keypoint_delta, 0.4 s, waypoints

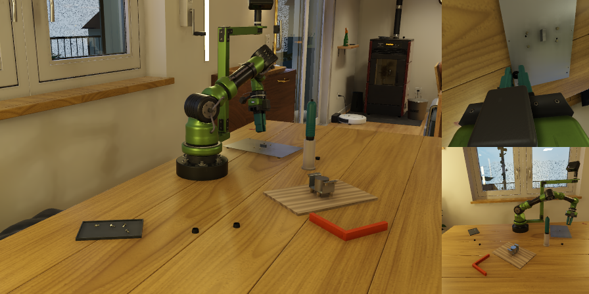R 166 427 1900, 8 95 -29, -57 -20 -79, 16. Camera 1244, 0 26 97, 100 -1 0

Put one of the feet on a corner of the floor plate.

R469495499485504539499516566
